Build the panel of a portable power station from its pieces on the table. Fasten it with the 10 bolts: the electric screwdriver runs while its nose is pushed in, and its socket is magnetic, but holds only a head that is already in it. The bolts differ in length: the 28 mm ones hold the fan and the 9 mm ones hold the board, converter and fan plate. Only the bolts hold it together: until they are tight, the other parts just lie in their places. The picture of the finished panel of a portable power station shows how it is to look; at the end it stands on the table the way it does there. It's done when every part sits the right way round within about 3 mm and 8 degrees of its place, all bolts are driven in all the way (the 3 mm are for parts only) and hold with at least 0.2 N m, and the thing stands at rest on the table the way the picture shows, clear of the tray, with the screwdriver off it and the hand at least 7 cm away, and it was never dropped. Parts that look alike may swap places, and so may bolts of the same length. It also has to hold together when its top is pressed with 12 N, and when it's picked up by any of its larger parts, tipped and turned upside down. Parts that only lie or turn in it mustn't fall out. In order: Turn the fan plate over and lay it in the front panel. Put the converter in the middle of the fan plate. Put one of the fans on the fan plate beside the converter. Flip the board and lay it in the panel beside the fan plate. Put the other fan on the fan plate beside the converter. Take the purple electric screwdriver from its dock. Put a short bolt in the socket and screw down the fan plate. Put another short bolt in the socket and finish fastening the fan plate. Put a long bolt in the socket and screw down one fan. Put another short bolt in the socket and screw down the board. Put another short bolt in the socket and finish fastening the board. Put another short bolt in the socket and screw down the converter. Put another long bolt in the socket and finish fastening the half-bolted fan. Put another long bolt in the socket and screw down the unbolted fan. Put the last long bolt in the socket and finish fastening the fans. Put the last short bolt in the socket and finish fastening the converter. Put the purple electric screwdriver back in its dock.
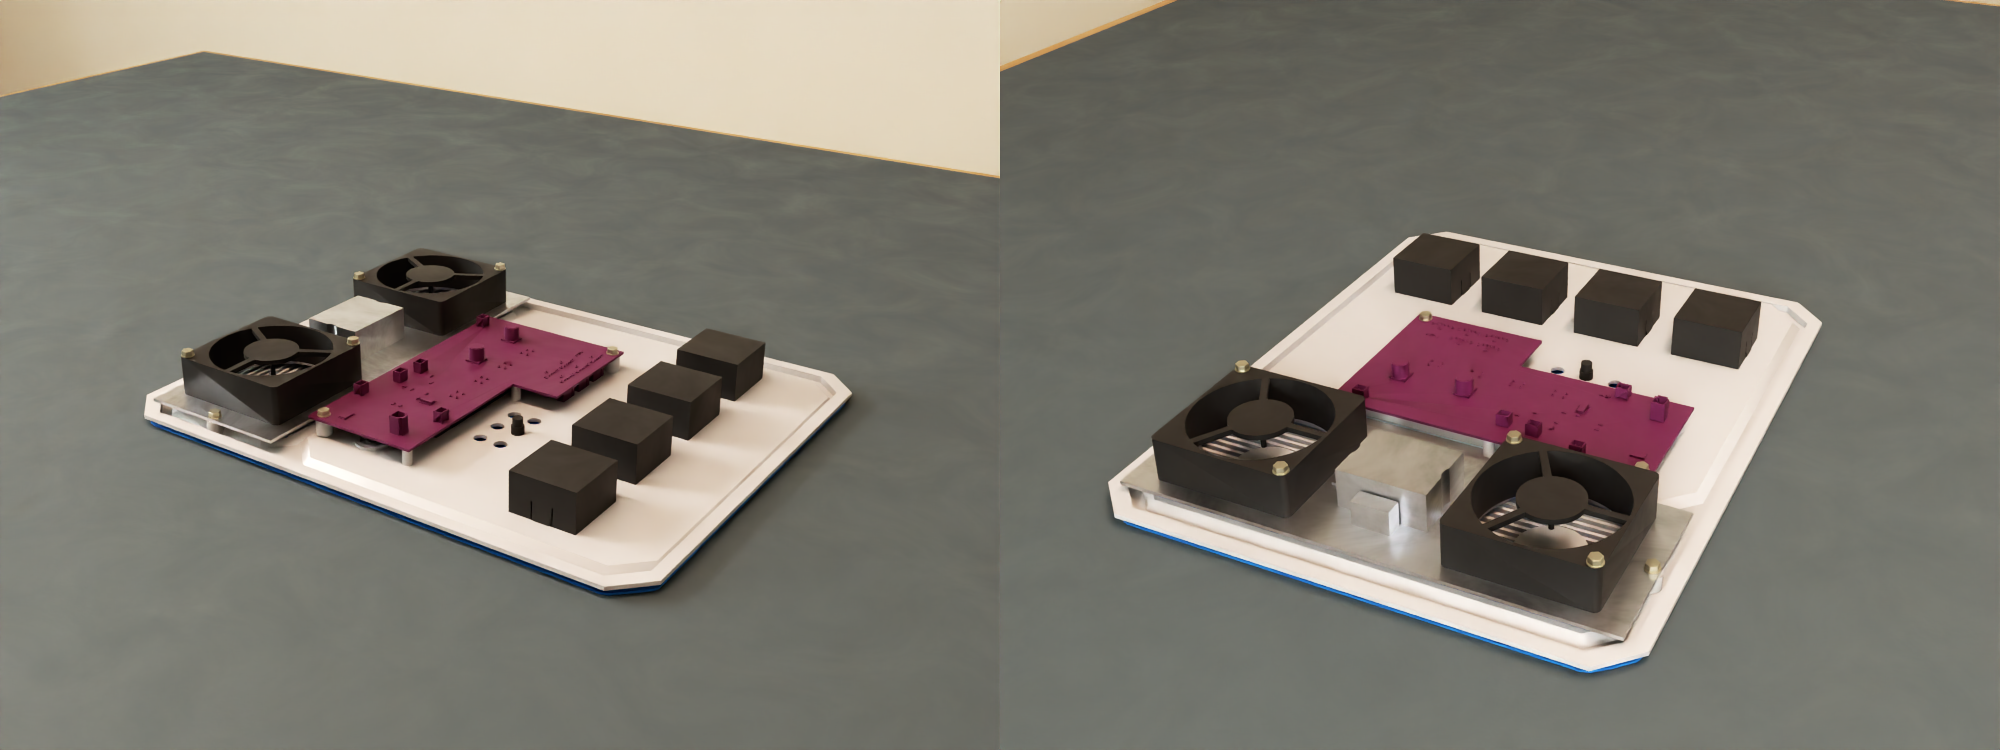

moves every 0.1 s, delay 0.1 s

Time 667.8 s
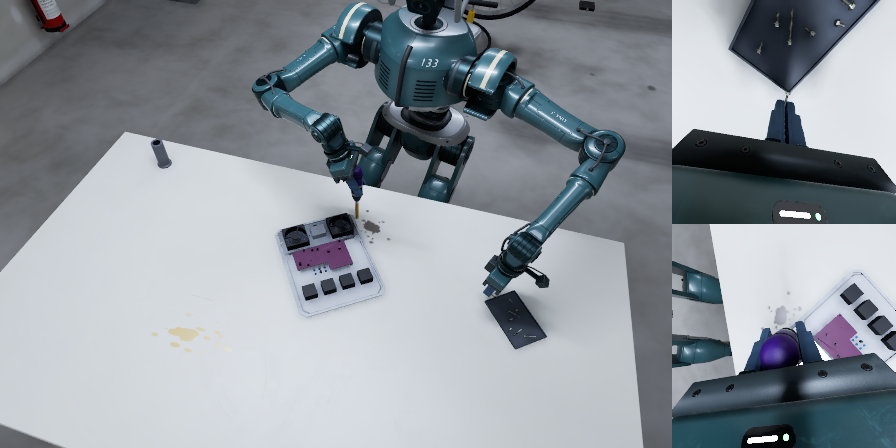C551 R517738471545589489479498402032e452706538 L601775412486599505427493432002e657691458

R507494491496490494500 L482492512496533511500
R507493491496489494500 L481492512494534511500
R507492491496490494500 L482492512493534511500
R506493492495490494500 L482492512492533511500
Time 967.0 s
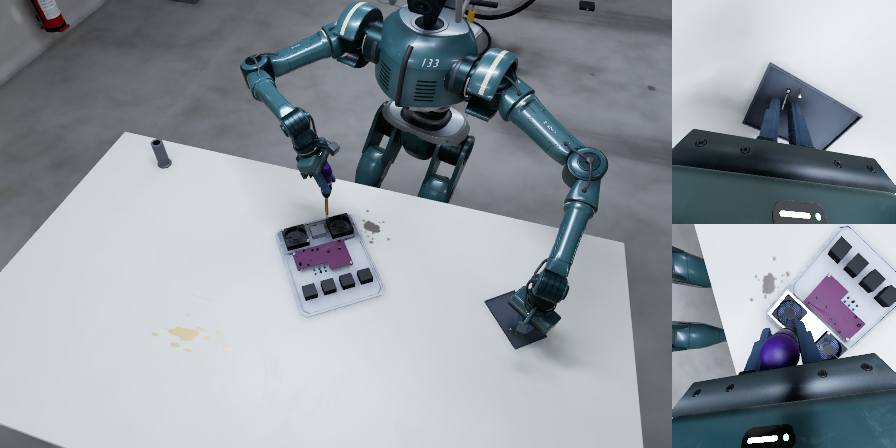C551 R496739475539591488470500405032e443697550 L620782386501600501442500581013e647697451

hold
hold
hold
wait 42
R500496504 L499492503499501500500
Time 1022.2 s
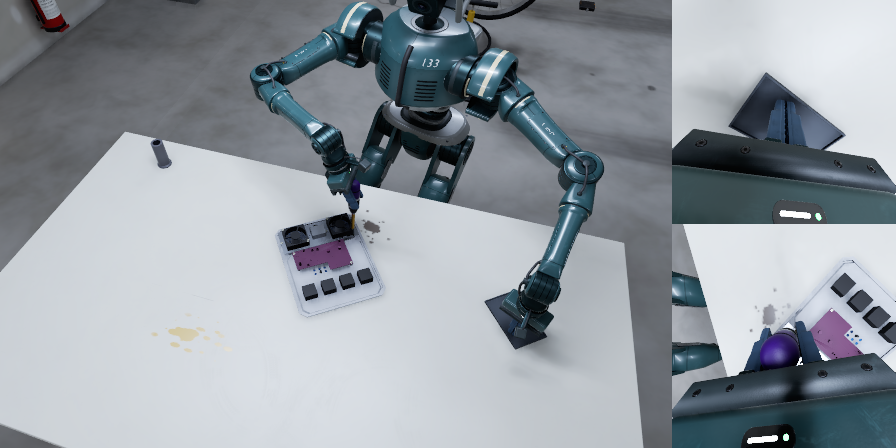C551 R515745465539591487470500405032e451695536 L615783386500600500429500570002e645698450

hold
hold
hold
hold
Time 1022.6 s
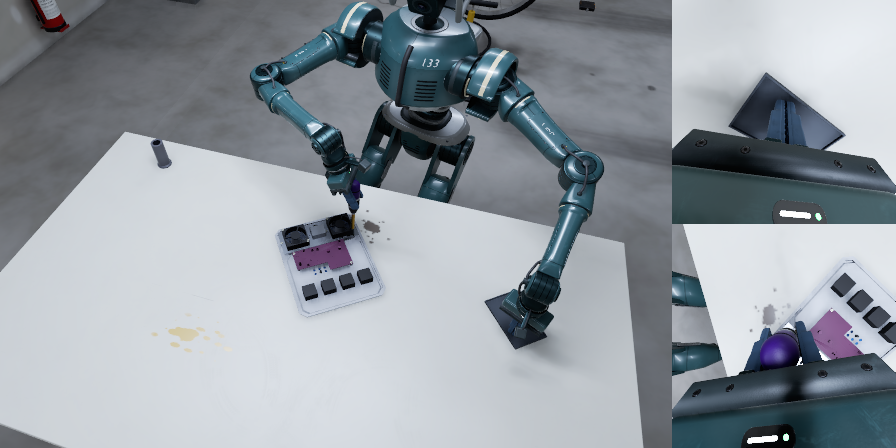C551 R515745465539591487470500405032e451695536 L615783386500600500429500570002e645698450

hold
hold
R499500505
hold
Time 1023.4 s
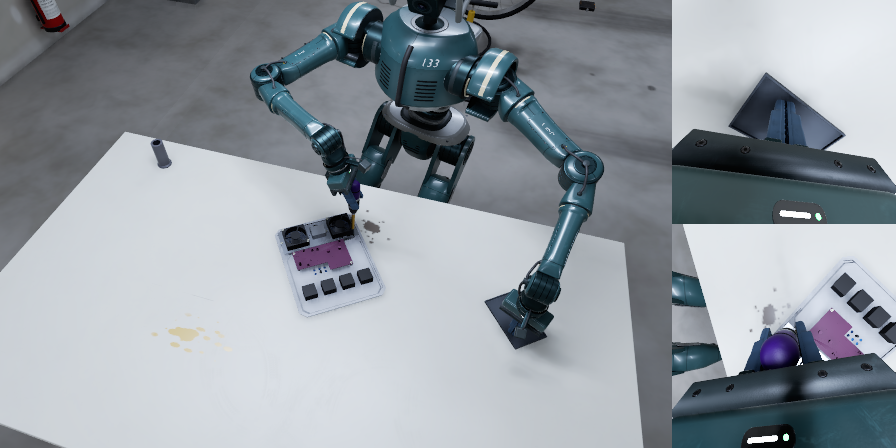C551 R515745465539591487470500405032e451696536 L615783386500600500429500570002e645698450

R499500505
hold
hold
R499500505
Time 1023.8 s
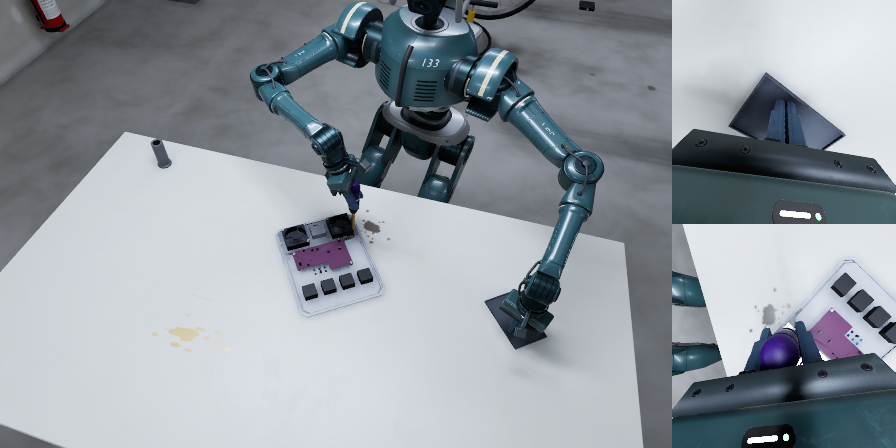C551 R515745465539591487470500405032e451696536 L615783386500600500429500570002e645698450

hold
hold
hold
R500500505
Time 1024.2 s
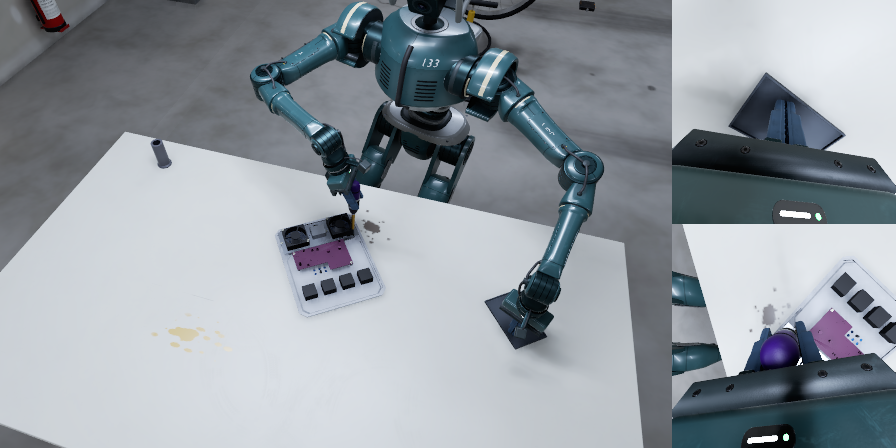C551 R515745465539591487470500405032e451696536 L615783386500600500429500570002e645698450

hold
hold
R499500506
hold
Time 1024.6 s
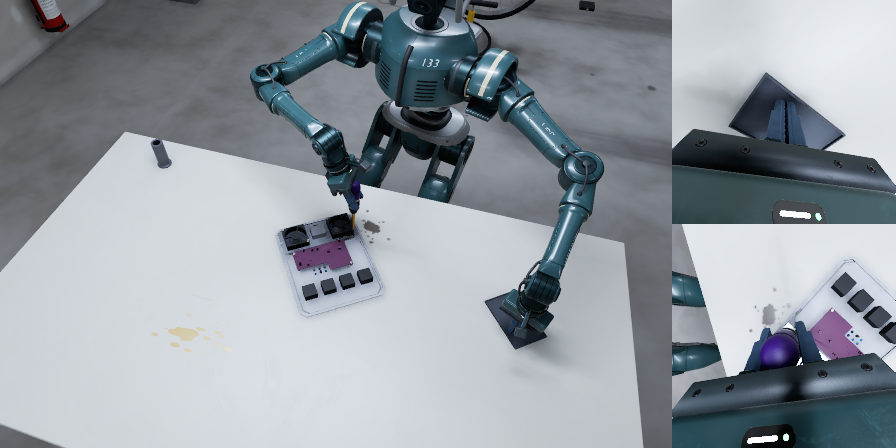C551 R515745465539591487470500405032e451696535 L615783386500600500429500570002e645698450

R499500505
hold
R499500505
hold
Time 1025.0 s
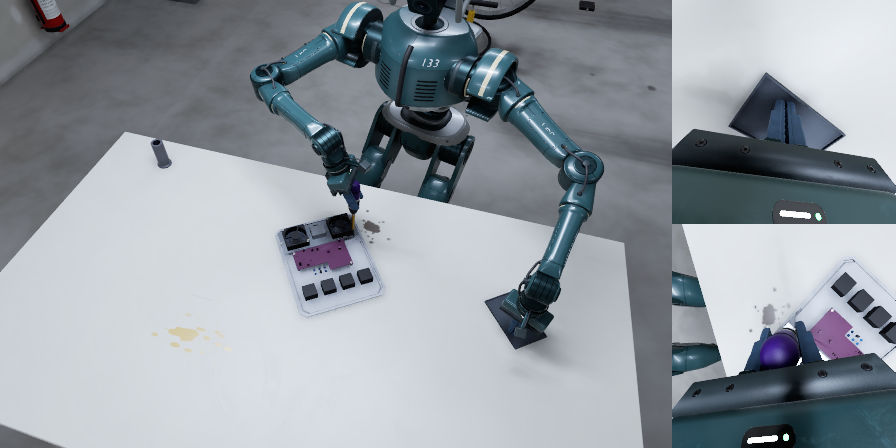C551 R515745465539591487470500405032e451696536 L615783386500600500429500570002e645698450

hold
hold
R499500505
hold
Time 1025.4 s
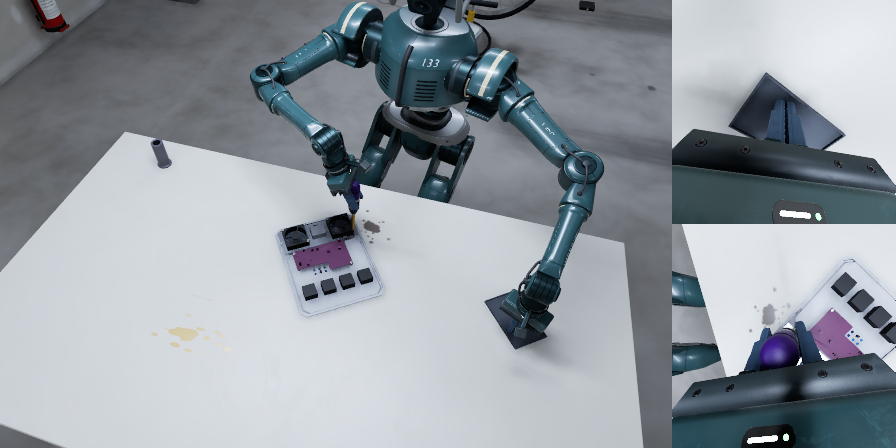C551 R515746466539591487470500405032e451696536 L615783386500600500429500570002e645698450

hold
hold
hold
hold
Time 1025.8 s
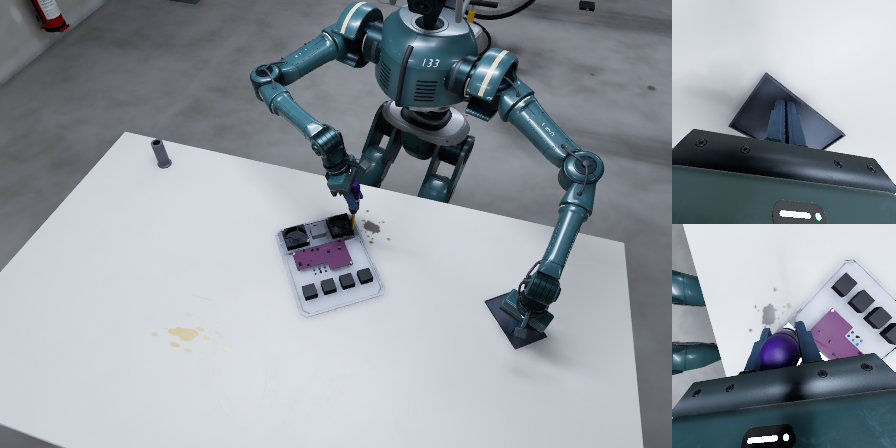C551 R515746466539591488470500405032e451696536 L615783386500600500429500570002e645698450

hold
hold
hold
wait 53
R499498505 L500492504
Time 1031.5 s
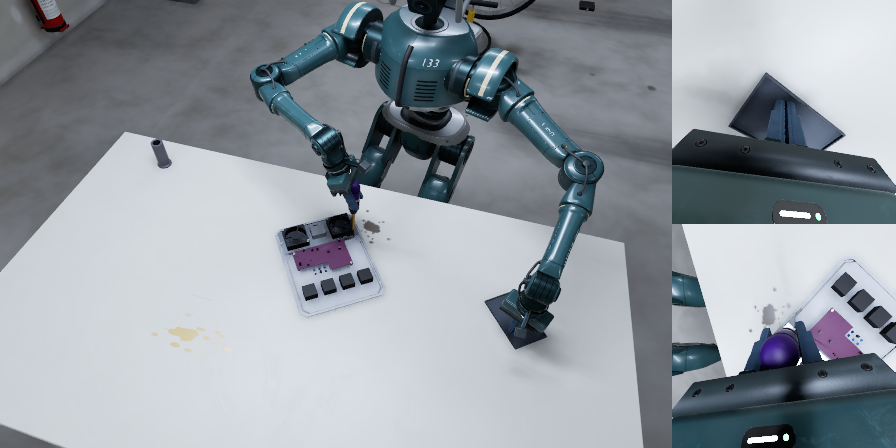C551 R515746465539591487470500405032e451696536 L615783386500600500429500570002e645698450

R499495505 L500487504
R500488505 L496479507500496501500
R500481505499499499500 L489471511502490502500
R502476502498495497500 L480471519504482504500
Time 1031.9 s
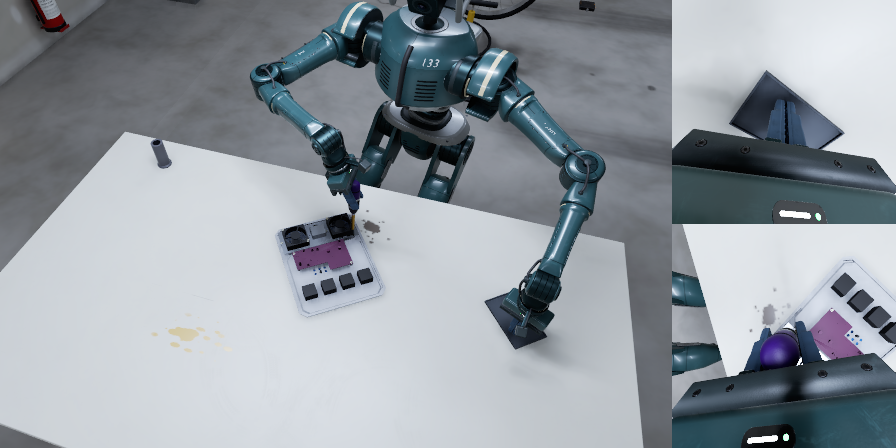C551 R515745466539591487470500405032e451695536 L615781386499600500427499569002e646697451

R505473499497491495500 L472474526506475506500
R507477496496488493500 L467477532508469506500
R509481495494485492500 L467478533510467506500e505489502
R510483494493484491500 L466479533511467505500
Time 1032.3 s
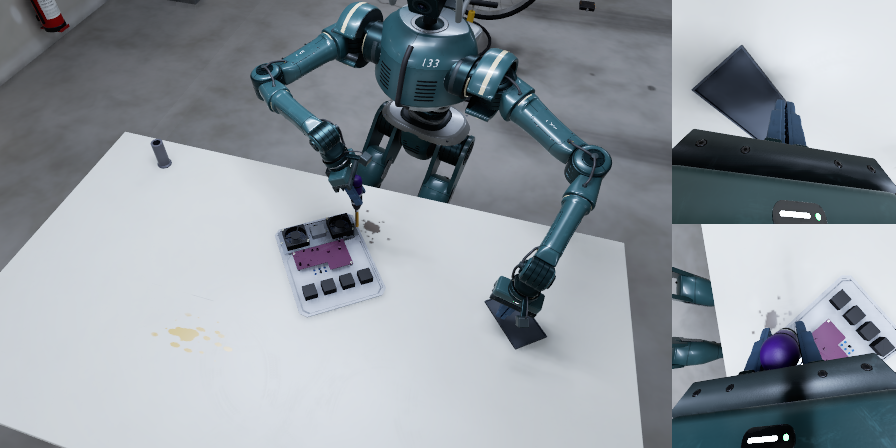C551 R517738464546588490481499402032e452695534 L605774395491599508409489540002e649695452

R510484494493484490500 L464478533512467505500
R510485494493485490500 L463479534513468504500
R510485494492485490500 L464479533514468503500
R511484493491485490500 L464479533515468502500
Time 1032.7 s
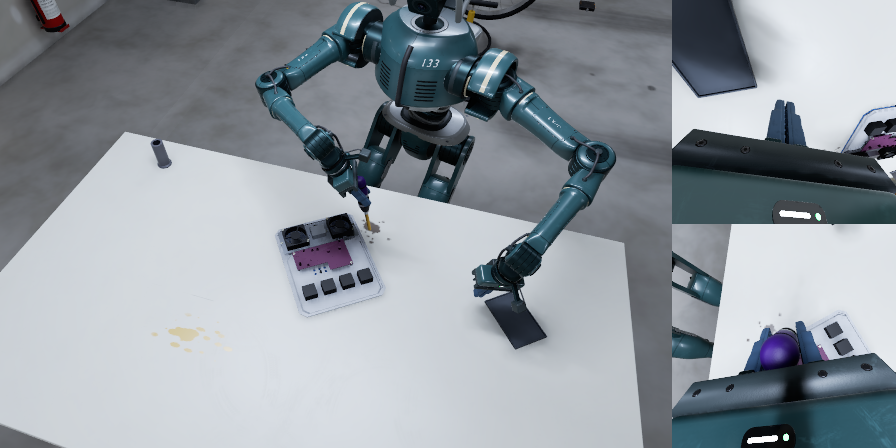C551 R521734459559580494503491400032e456698530 L591768408479596518402480493002e650693453

R510484493490486490500 L465479533516468502500
R509484493490486490500 L464478533517469501500
R509484495490487489500 L466478532518470500500
R510483494490487489500 L464479533519470499500
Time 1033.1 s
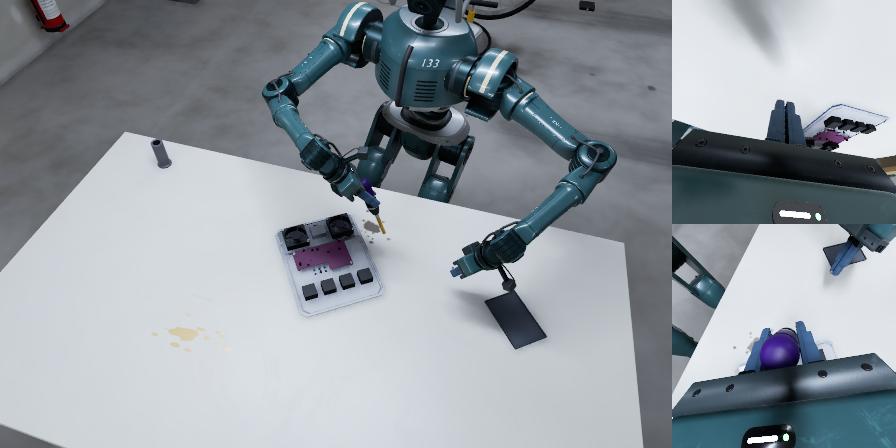C551 R526731455571571499521477405032e461702526 L576763421466590527417485447002e651693453

R509484494489487489500 L465480534519471499500
R509485494489488489500 L467484532517476499500
R509487496490490490500 L473490527514481499500e494497496
R510492497492493492500 L480496520509488499500
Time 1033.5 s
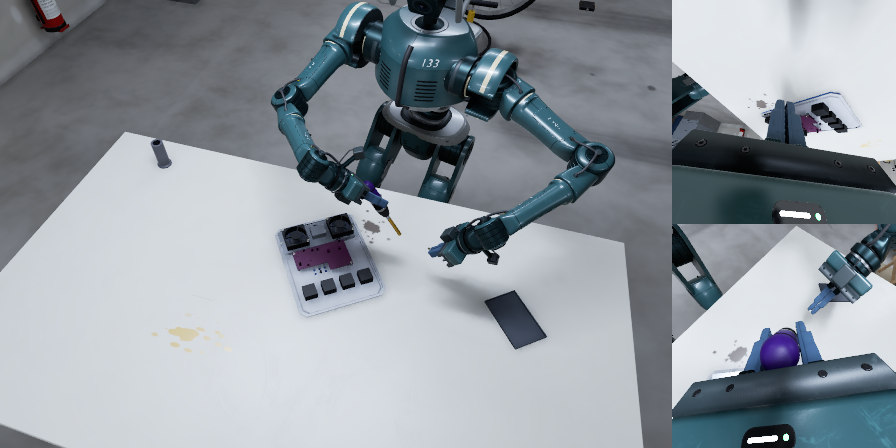C551 R530727450581559504533460414032e468704522 L562757433455582535444505417002e649694452

R511498498494495495500 L487499513504495499500
R508501500 L494498508
R505500502498499499500 L497496505
R502497504 L499494504499499500500
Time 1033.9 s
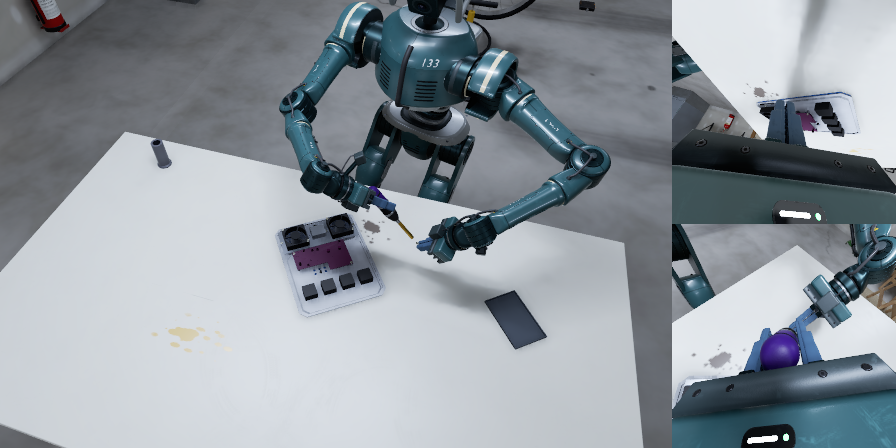C551 R534728447585553506536451421032e473706519 L556759438452579538454514413002e647694451

hold
L500493504499500500500
hold
hold
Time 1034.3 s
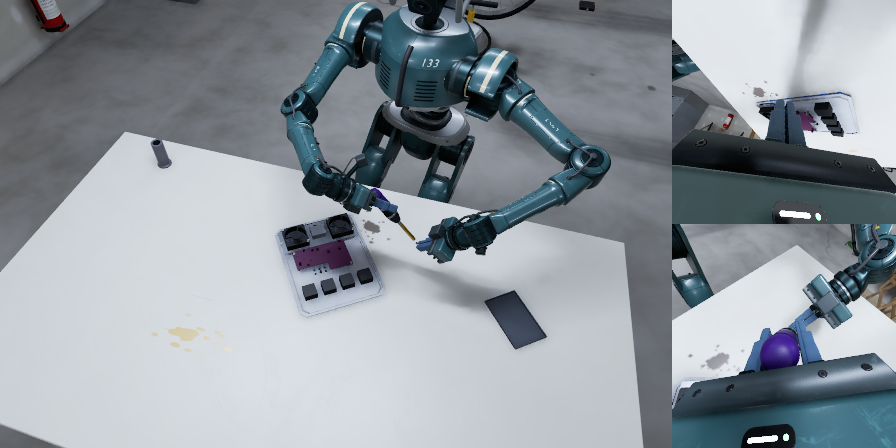C551 R535729447585552506536451421032e474706518 L556759438452579538454514412002e647694451

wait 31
R499494504
R501495503
R503497502
R503498502
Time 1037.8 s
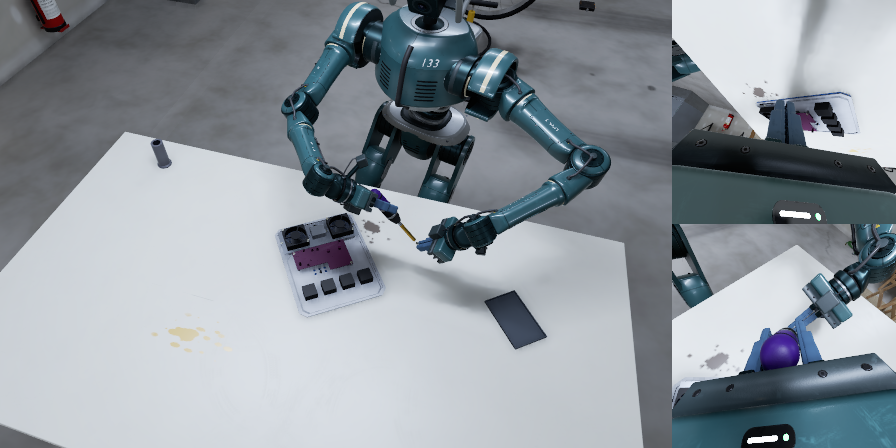C551 R536729447585552506536451421032e474706518 L556759438452579538454514412002e647694451

R502498503 L499493504
R502496504
R501495505
R500495505
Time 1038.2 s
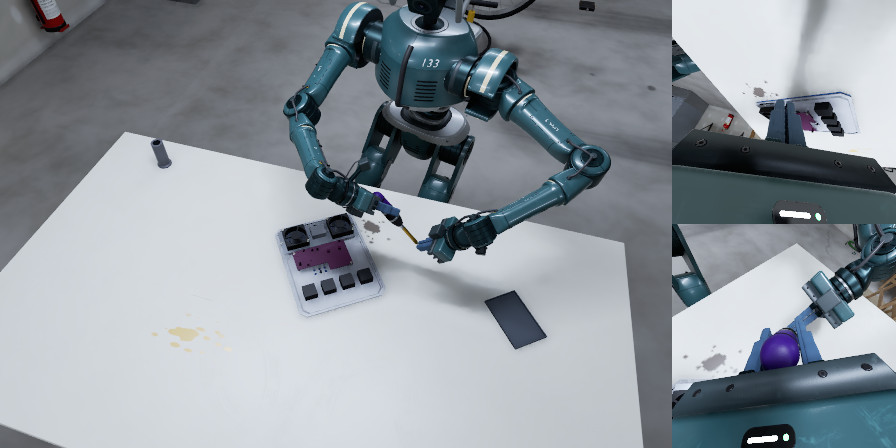C551 R537731446585552506536451421032e475707517 L556759438452579538454514412002e647694451

R498495505
R498495504
R499494503
R500493503
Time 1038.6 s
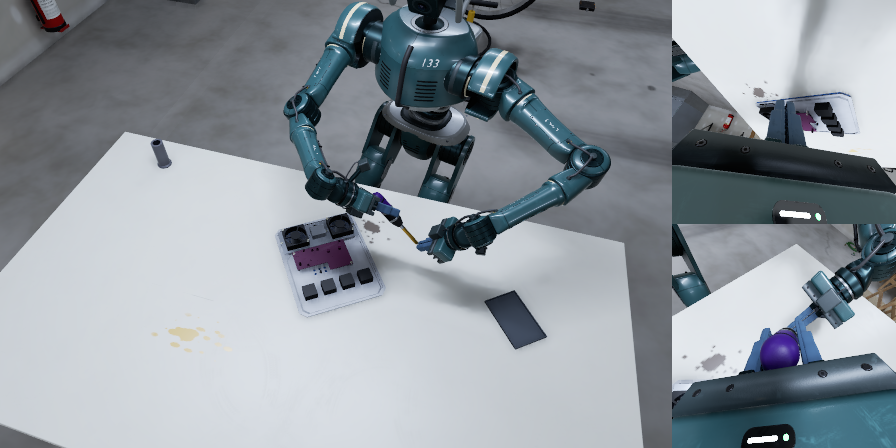C551 R537731446585552506536450421032e476707518 L557759438452579537454514412002e647694451

R501492504
R501493505499501500500
hold
R500494506
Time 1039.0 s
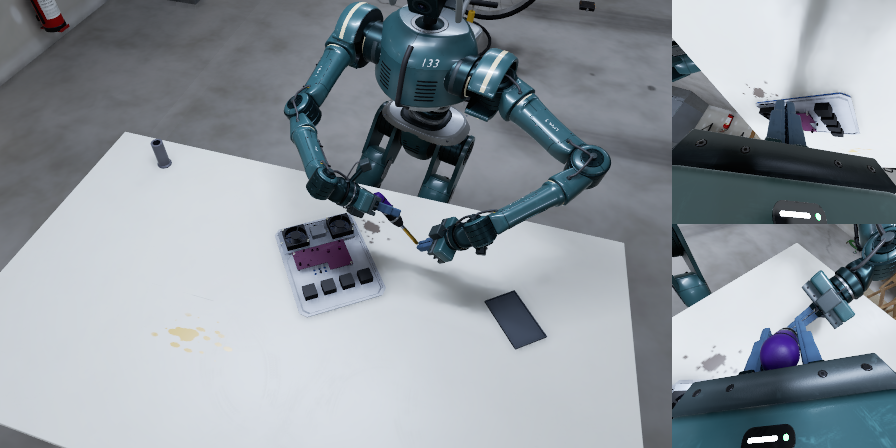C551 R537731446585553506536451421032e476707517 L557759438452579537454514412002e647694451

R499495506
R499495505502504498500
R500494503507509497500
R501493502513517496500
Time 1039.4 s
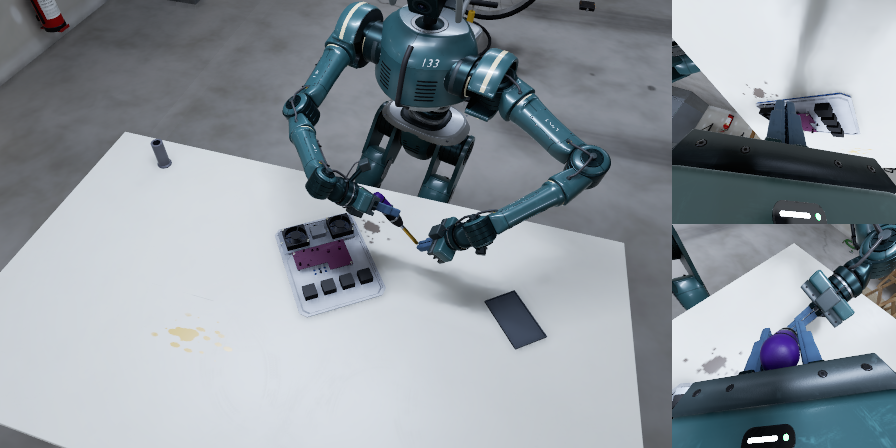C551 R537731446586551504532452418032e475708518 L557759438452580537454514412002e647694451

R501493501519524494500
R500493501522528493500
R499493500523529493500
R499494500523530493500
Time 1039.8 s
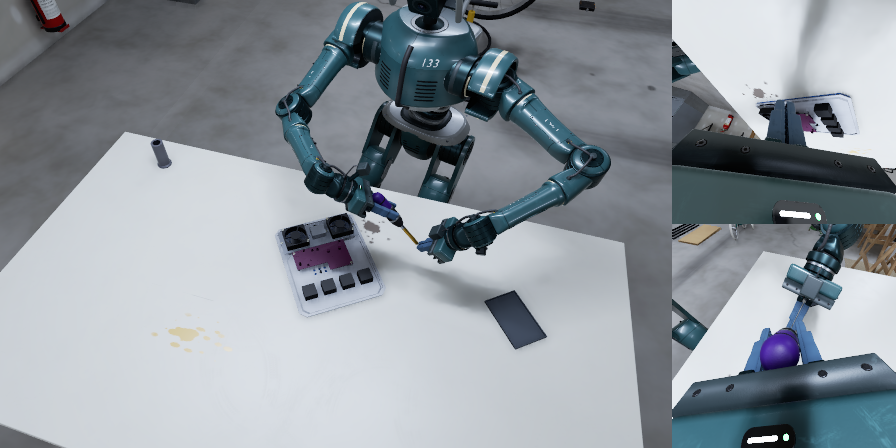C551 R538731445588545487498477403032e469712524 L557759438452580537454514412002e647694451

R498495501522529493500
R498495501521528493500
R498495501520526494500
hold
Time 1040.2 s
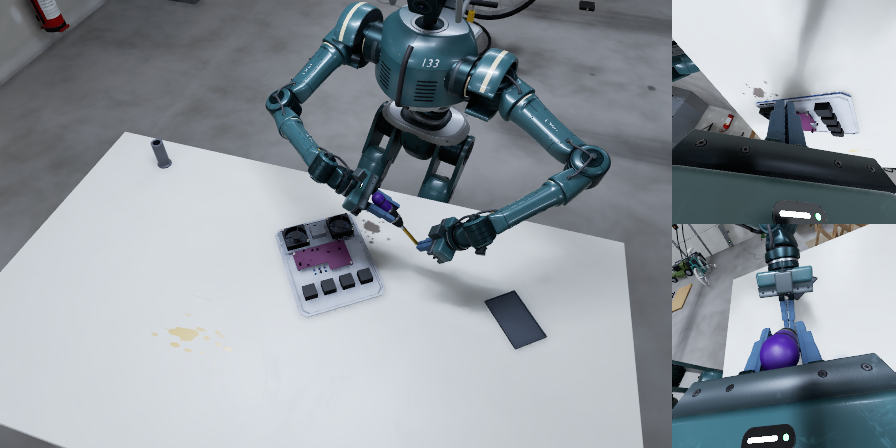C551 R538731443583544466458510410032e461713531 L557759438452579537454514412002e647694451

R499493504500501500500
R499493505495495502500
hold
hold
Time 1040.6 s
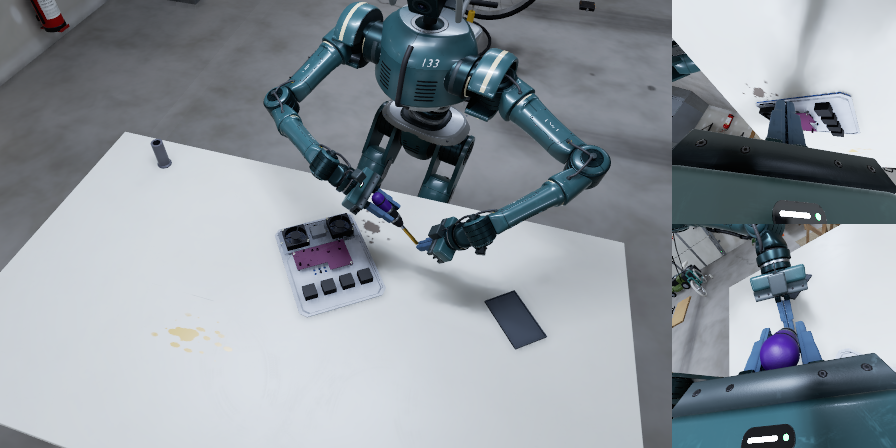C551 R538730443582544464454514412032e460711531 L556759438452579537454514412001e647694451

R499494504499500500500
hold
hold
hold
hold
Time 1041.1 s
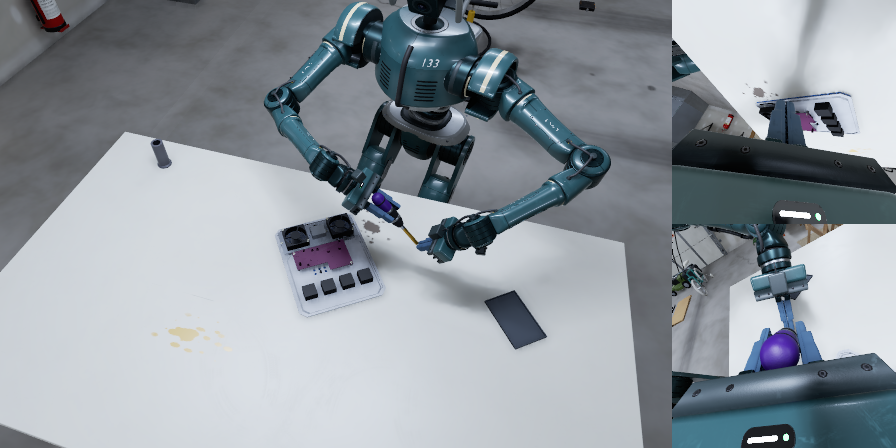C551 R538731443582544464455514412032e460712531 L556759438452579537454514412001e647694451

hold
hold
hold
hold
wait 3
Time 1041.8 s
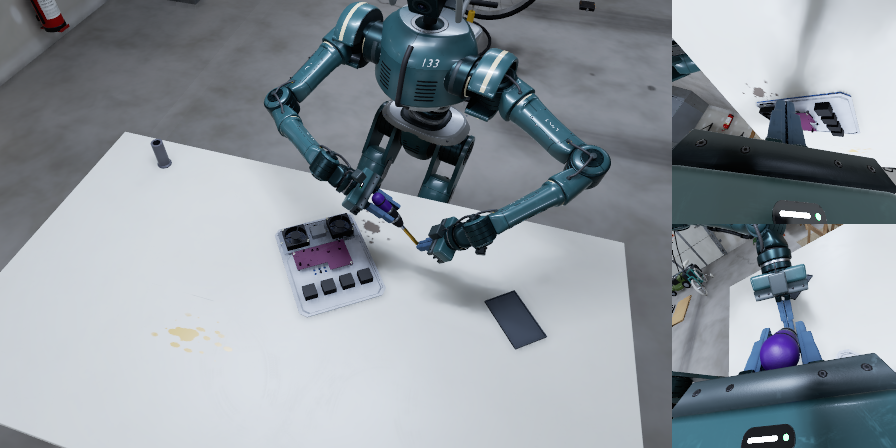C551 R538731443582544464455514412032e460712531 L556759438452579537454514412001e647694451

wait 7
R498493505
hold
hold
hold
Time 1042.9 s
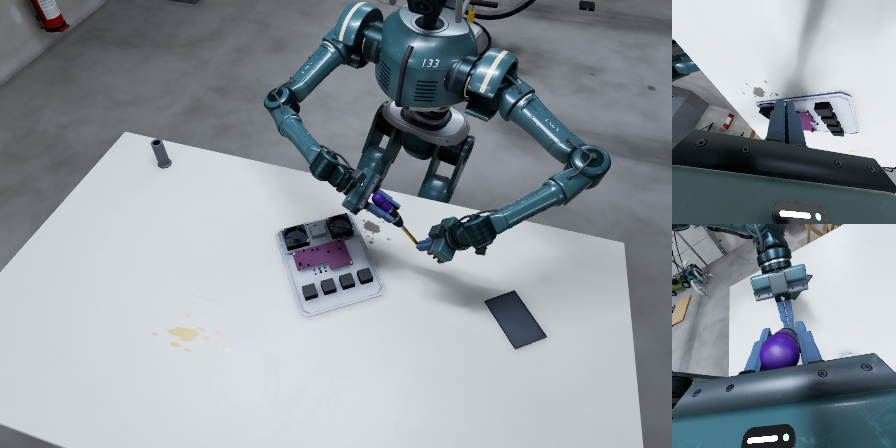C551 R538731443582544464455514412032e460712531 L556759438452579538454514412002e647694451

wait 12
L499494504499500500514
hold
hold
hold
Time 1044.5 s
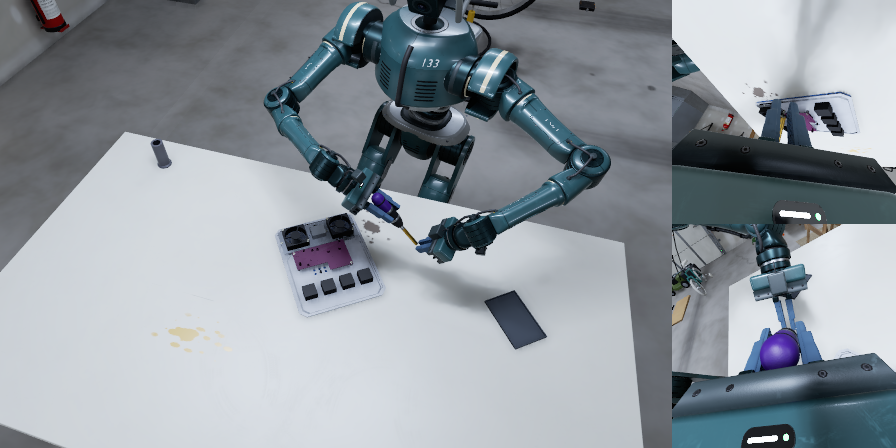C551 R538731443582544464454513412032e460712531 L556759438452579537454513412015e647694451

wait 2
L500493504
L501491503
L502488502
R497491505 L505483498497501499500
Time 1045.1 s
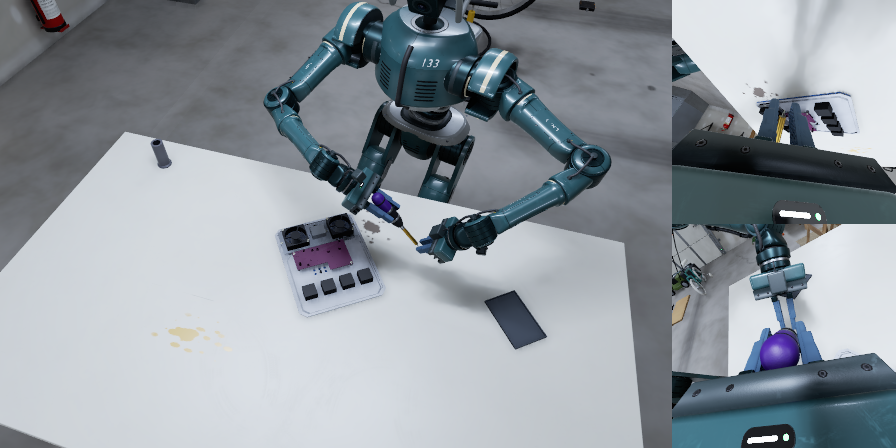C551 R538731443582544464454513412032e460711531 L557758438452579537454513412016e647694451

R494489506499500500500 L508478495494502498514
R486487509499499503500 L509478493486505496500
R477487513500498506500 L508482492478508493500
R466492516501498511500 L507485491472511490500
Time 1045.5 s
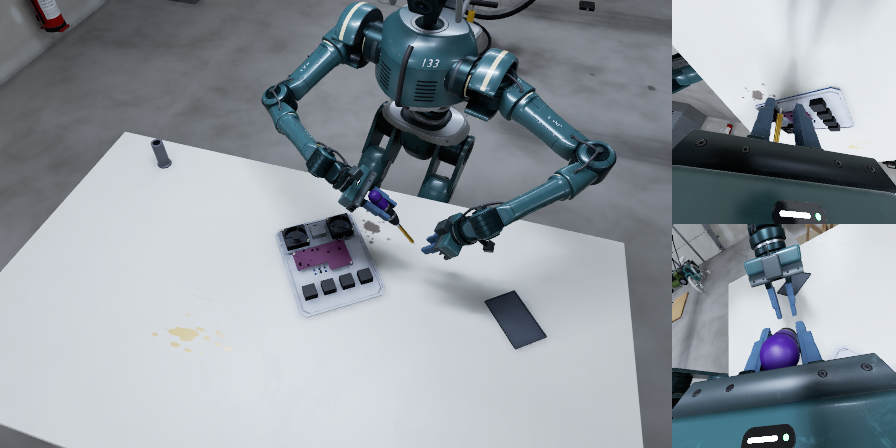C551 R534729444581547465455512412032e458710532 L560753434456585529450504414030e649692452

R459499519502497514500 L506486491470513487500
R454501521502496516500 L505486491471514485500
R452502521502495518500 L504486491473514485500
R450502521503494519500 L503487493478511487500
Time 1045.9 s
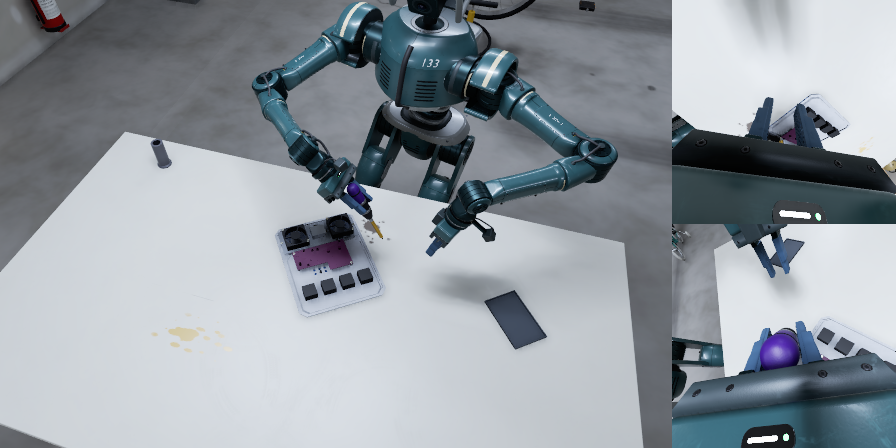C551 R517731450571564471457506410032e452703537 L563750428476597498433482428030e649689451

R451503521503494518500 L502489497485507491500
R451502521503495517500 L501491501492504495500
R451502522503495517500
R455503521504494516500
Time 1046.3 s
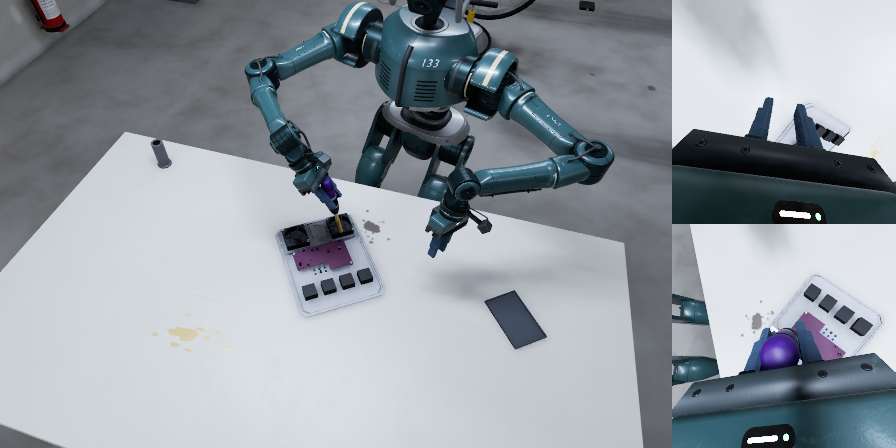C551 R497734457554582480463501407032e447695541 L564749425485597482424477439030e646688450

R460506519503495514500
R473511514502497510500
R484516510501498505500
R494515506
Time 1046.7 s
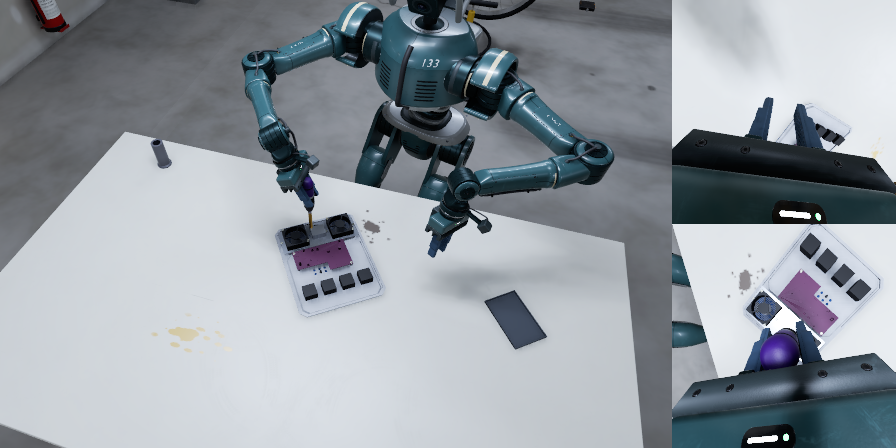C551 R483740463540591487469500405032e445691544 L564749425485597482424477439030e646688449

R498511504
R500503504499500501500
R500499504
R499495504
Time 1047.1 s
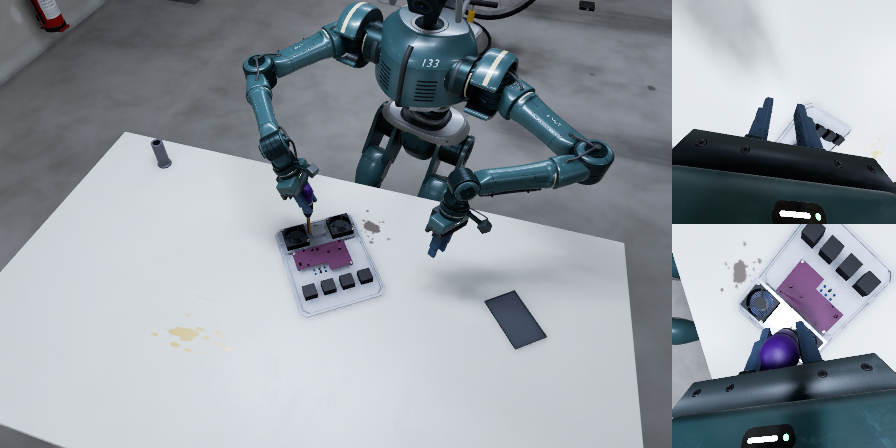C551 R483746463539591488470500405032e445694544 L564749425485597482424477439030e646688449

hold
hold
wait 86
R499495505
R499496505
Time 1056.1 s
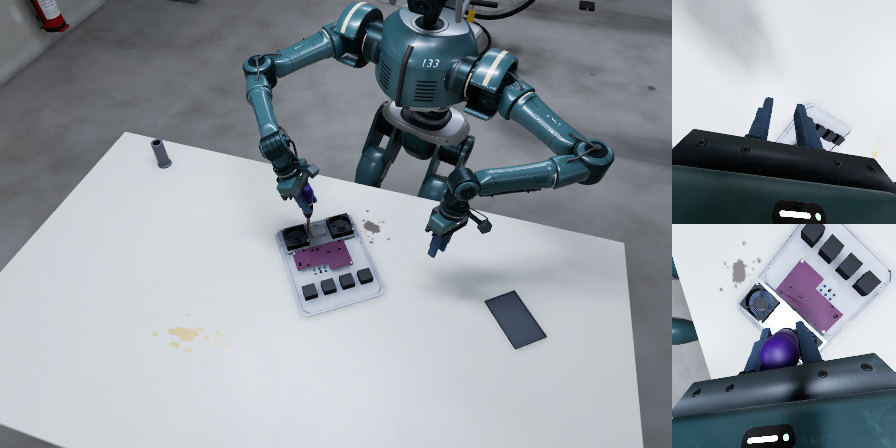C551 R483747463539591488470500405032e445694544 L565749425485597482424477439030e646688449

R499497505499500499500
R499496504
R500495504
R501494504
